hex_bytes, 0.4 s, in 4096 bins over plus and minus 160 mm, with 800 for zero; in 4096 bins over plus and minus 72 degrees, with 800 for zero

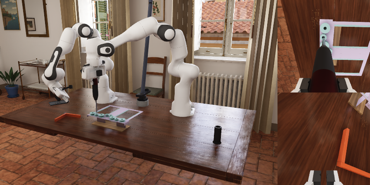R -566 580 1874, 66 67 -34, -5 -42 -91, 7. L -290 368 1593, 0 100 0, 50 0 87, 37. Camera 669, 0 27 96, 100 1 0

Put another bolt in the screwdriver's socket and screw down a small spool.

6DE43E56F9386C2603E40800800800800800800A82
